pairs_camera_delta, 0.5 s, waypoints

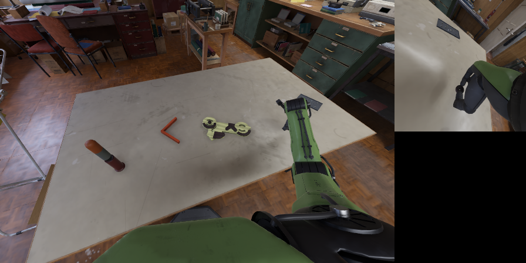R 507 -11 730, -1 64 77, 96 -21 18, 8, tips 18 31 107, 18 63 107, 6 45 64, -10 43 56. Base. Head -5 54. Camera 1384, 0 -59 -81

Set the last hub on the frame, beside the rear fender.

position x=-90 y=-20 z=+15 rotation rx=+0.5 ry=-12.4 rz=-15.4 grip=-8 thumb thumb_x=+1 thumb_y=+4 thumb_z=-1 index index_x=+1 index_y=-4 index_z=-2 middle middle_x=+0 middle_y=+0 middle_z=+0 ring ring_x=+0 ring_y=+0 ring_z=-1 | base forward=+0 left=+0 turn_left=+0.0
